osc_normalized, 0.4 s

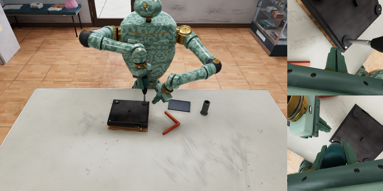R 474 -11 220, 17 18 -97, 72 -69 0, 37. L 492 49 107, -8 -49 -87, -76 -53 37, 2. Base. Camera 1397 13 991, -73 -3 -68, -3 100 0

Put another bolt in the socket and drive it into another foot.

[0.000, 0.000, 0.000, 0.000, 0.000, 0.000, 0.50, 0.087, -0.195, 0.062, -0.221, -0.420, -0.663, 1.00, 0.000, 0.000, 0.000]
